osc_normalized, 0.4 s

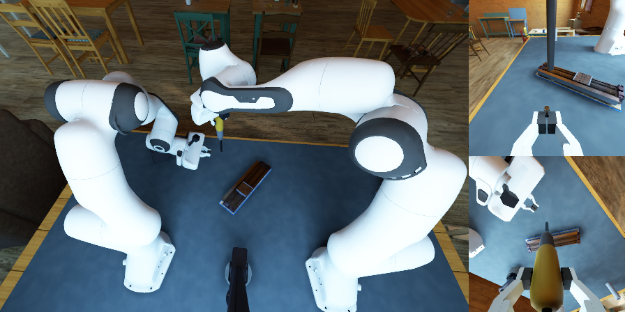R 482 121 354, 0 0 -100, 68 -73 0, 34. L 487 189 121, 0 -97 -22, -100 0 -1, 2. Camera -87 7 904, 58 5 -81, 9 -100 0

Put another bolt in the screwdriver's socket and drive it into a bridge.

[0.000, 0.000, 0.000, 0.000, 0.000, 0.000, 1.00, -0.034, -0.286, 0.012, -0.055, 0.014, -0.006, 0.99]
